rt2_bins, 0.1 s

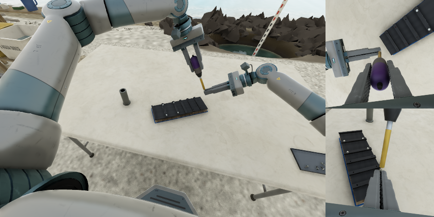R 683 -92 866, -1 82 -57, 100 2 0, 2. L 684 -11 1003, 2 -47 -88, -1 88 -47, 33. Base. Head 14 50. Camera 132 18 1335, 62 16 -77, 24 -97 0

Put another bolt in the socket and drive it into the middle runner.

0 127 128 129 128 128 128 248 128 128 128 128 128 128 255 128 128 128 128 128
